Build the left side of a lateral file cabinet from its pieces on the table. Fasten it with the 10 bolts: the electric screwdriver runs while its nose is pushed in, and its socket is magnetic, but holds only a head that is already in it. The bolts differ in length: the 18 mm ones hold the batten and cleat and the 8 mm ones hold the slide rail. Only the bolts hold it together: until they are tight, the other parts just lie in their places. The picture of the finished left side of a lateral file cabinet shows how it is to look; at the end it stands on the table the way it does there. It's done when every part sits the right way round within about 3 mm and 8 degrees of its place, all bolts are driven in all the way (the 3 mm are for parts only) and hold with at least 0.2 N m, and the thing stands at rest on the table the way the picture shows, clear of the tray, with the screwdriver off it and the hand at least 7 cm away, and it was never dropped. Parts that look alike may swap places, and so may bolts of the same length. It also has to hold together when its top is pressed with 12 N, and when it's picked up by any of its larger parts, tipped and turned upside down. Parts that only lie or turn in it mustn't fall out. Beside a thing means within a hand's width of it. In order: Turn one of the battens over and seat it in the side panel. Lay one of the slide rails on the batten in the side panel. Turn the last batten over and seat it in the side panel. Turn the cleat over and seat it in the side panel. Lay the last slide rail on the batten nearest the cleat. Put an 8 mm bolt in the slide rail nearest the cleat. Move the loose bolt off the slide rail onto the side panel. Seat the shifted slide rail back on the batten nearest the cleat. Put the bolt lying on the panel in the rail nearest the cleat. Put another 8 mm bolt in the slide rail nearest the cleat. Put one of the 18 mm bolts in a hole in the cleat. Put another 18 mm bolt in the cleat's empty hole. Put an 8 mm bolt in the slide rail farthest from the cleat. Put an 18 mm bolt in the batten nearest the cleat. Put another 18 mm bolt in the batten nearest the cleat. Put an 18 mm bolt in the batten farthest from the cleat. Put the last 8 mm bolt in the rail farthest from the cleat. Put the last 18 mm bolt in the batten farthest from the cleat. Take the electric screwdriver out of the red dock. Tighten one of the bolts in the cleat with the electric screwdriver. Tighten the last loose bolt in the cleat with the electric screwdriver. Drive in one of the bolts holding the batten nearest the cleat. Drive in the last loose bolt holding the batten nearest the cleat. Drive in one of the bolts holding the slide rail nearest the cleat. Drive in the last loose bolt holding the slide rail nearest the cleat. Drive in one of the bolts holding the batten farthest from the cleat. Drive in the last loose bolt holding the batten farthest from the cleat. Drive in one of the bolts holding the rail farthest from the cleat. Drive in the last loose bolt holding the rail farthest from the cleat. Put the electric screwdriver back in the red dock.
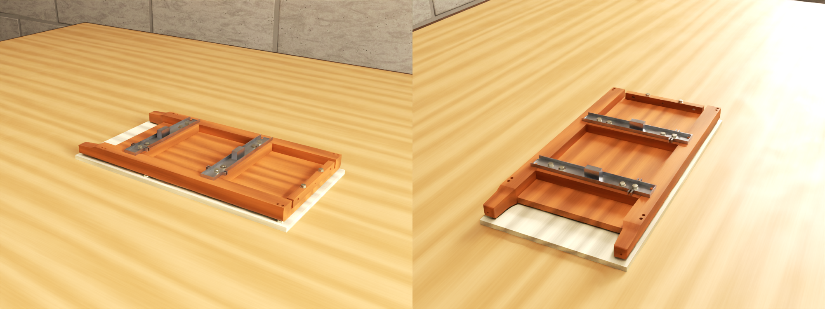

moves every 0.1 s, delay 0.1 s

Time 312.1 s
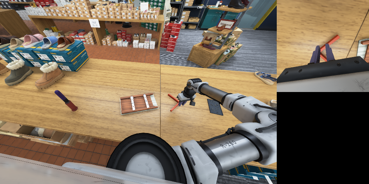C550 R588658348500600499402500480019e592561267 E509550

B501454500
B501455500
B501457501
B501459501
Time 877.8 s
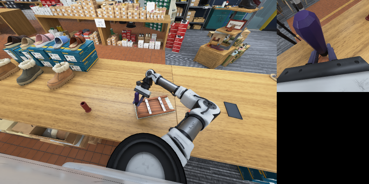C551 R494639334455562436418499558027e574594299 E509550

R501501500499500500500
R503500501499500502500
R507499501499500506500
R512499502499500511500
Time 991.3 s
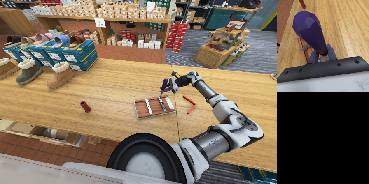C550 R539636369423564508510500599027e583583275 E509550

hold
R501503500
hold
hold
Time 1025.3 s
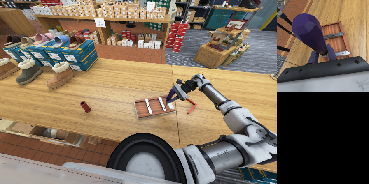C550 R545634342429568482475500597027e586579263 E509550

R501502500
R501502500
R501503500
R500504500
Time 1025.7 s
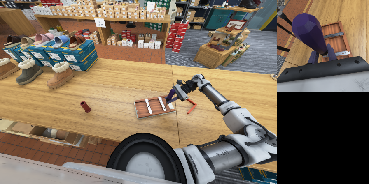C550 R545635342428567482476500597027e586579264 E509550

R500504500
R500504500501500499500
R500504500
hold
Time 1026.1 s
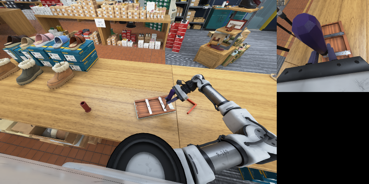C550 R545635342428567482475500597027e586580264 E509550

hold
R501504500
hold
hold
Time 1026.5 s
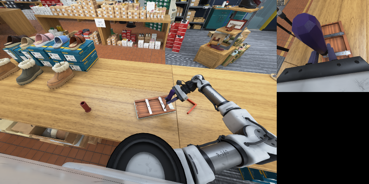C550 R545636342428567482475499597027e586580264 E509550

hold
hold
hold
hold
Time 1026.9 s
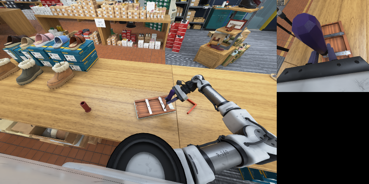C550 R545636342428567482476499597027e586580264 E509550

hold
hold
R500503500
hold
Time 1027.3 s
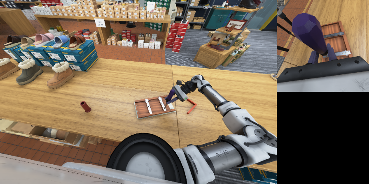C550 R545636342428567482476499597027e586580264 E509550

R501504500
hold
hold
R500503500
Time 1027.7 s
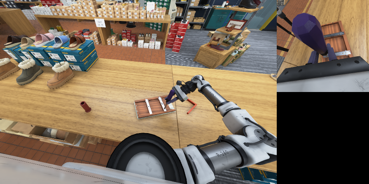C550 R545636342428567482476499597027e586580263 E509550

hold
hold
hold
hold
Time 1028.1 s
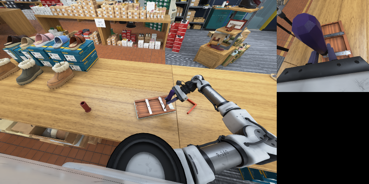C550 R545636342428567482475499597027e586580263 E509550

R500504500
hold
hold
hold
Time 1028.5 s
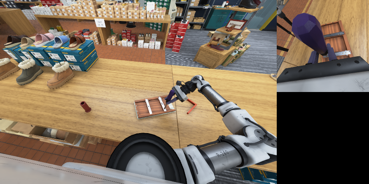C550 R545636342428567483476499597027e586580263 E509550

hold
hold
R501504500
hold
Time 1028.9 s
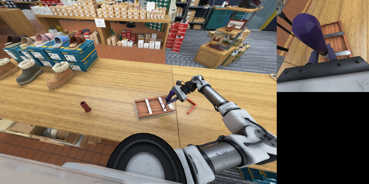C550 R545636342428567482475499597027e586580263 E509550

hold
hold
hold
hold
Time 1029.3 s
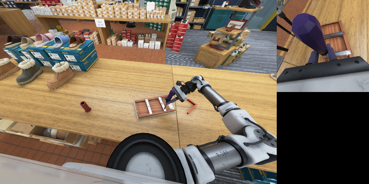C550 R545637342428567482475499597027e586580263 E509550

hold
hold
R500502501
R500501501
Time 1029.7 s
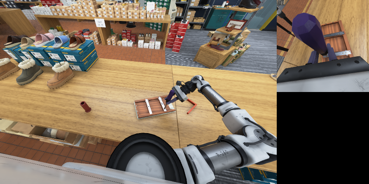C550 R545637342428567482475499597028e586580264 E509550

R501499500
R501499500
hold
hold
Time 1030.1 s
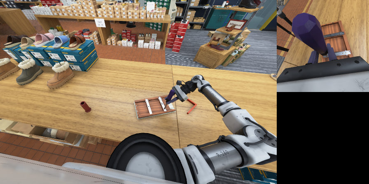C550 R545636342428567482475499597028e586580263 E509550

hold
hold
hold
hold
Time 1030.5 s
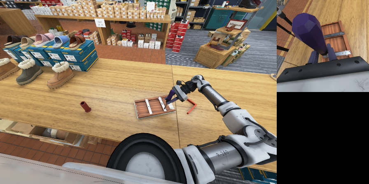C550 R545636342428567482475499597028e586580263 E509550

hold
R500502500
R500504500
hold
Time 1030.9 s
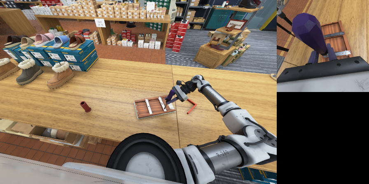C550 R545636342428567482475499597028e586580263 E509550

R501504501
hold
hold
R500503500
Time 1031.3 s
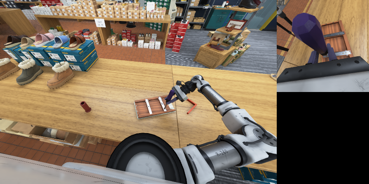C550 R545637342428567482475500597028e586580264 E509550

hold
hold
hold
hold
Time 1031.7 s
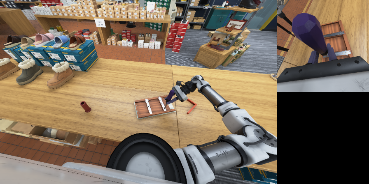C550 R545637342428567482475499597028e586580264 E509550

hold
hold
hold
hold
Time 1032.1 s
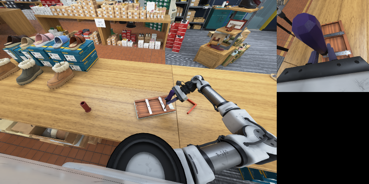C550 R545637342428567482475499597028e586580264 E509550

R501502500
R501501500
R500499500
R500499501
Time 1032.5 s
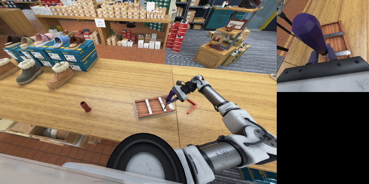C550 R545636342428567482475499597028e586580264 E509550

hold
R500500500
hold
hold
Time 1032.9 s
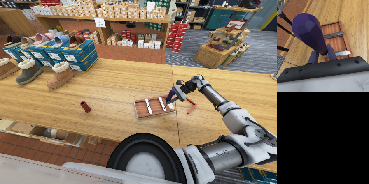C550 R545636342428567482475499597027e586580263 E509550

hold
hold
hold
hold
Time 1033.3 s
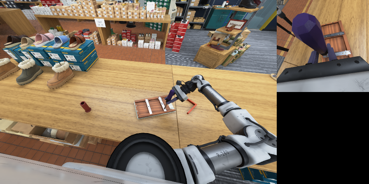C550 R545636342428568482475499597027e586580263 E509550

hold
hold
hold
hold
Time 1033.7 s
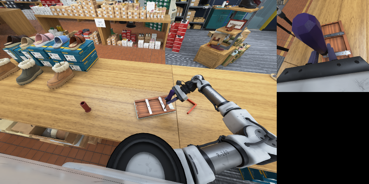C550 R545636342428568482476499597027e586580263 E509550

hold
hold
hold
hold
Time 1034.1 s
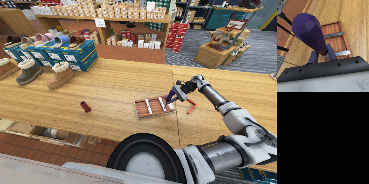C550 R545636342428568482476499597027e586580263 E509550

hold
hold
hold
hold
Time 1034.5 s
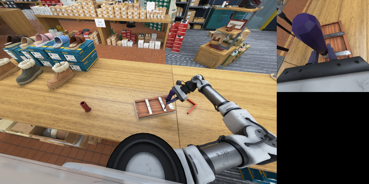C550 R545636342428568482476499597027e586580263 E509550

hold
hold
hold
hold
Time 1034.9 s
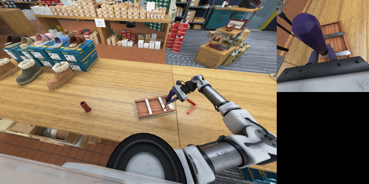C550 R545636342428568482476499597027e586580263 E509550

hold
hold
hold
hold
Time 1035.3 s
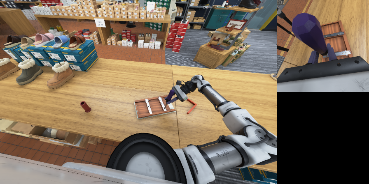C550 R545636342428568482475499597027e586580263 E509550

hold
hold
hold
hold
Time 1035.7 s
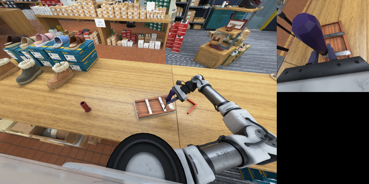C550 R545636342428568482476499597027e586580263 E509550

hold
hold
hold
hold
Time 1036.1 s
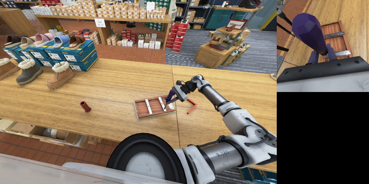C550 R545636342428568482476499597027e586580263 E509550

hold
hold
hold
hold
